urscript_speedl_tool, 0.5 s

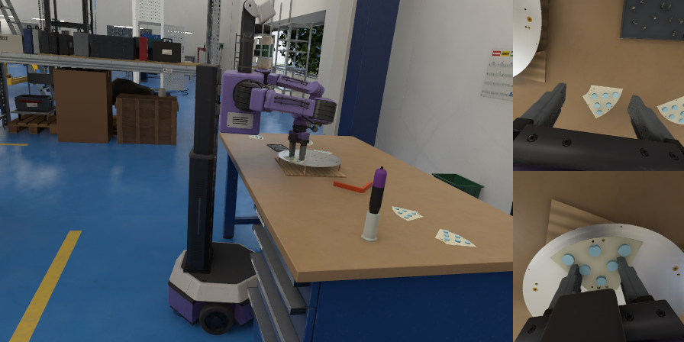R 230 456 1769, 1 100 0, -62 1 79, 57. L 338 374 2115, 1 100 0, -20 1 98, 94. Base. Camera 523, 2 29 96, 100 -8 0

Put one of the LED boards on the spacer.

speedl(in_tool([0.000, 0.000, 0.000, 0.00, 0.00, 0.00]), a=5) # right
rq_move(60) # right
speedl(in_tool([-0.004, 0.003, 0.005, 0.00, 0.00, 0.12]), a=5) # left
rq_move(60) # left
set_base([0.000, 0.000, 0.000])
